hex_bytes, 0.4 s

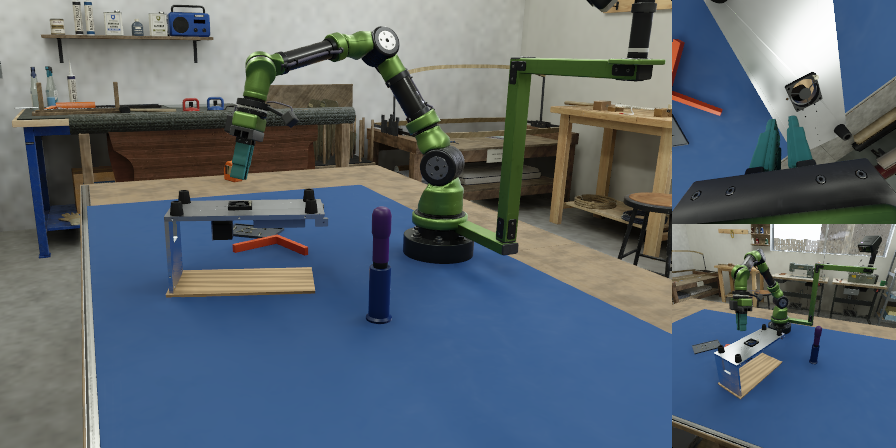R -200 248 1261, -21 96 -17, -10 -20 -97, 14. Camera 473, 0 27 96, 100 -1 0

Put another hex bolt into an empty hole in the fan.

70F62A8AA7DB9E0B16D93
